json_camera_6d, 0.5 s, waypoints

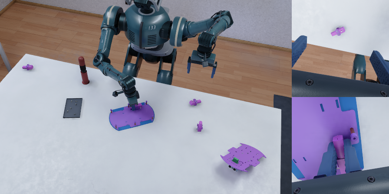R -75 60 1772, 9 65 75, -30 -70 64, 14. L 276 -122 1536, 1 67 74, -96 -21 20, 110. Base. Camera 1378, 0 -67 -74
{"right": {"position": [-0.075, 0.060, 1.772], "rotation": [-0.949, 0.284, -0.138, -0.304, -0.703, 0.643], "gripper": 0.014}, "left": {"position": [0.276, -0.122, 1.536], "rotation": [-0.291, 0.713, -0.638, -0.957, -0.212, 0.198], "gripper": 0.110}, "base": [0.000, 0.000, 0.000]}

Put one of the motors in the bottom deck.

{"right": {"position": [-0.078, 0.060, 1.775], "rotation": [-0.949, 0.285, -0.136, -0.304, -0.709, 0.636], "gripper": 0.000}, "left": {"position": [0.276, -0.122, 1.536], "rotation": [-0.291, 0.713, -0.639, -0.957, -0.212, 0.199], "gripper": 0.110}, "base": [0.000, 0.000, 0.000]}
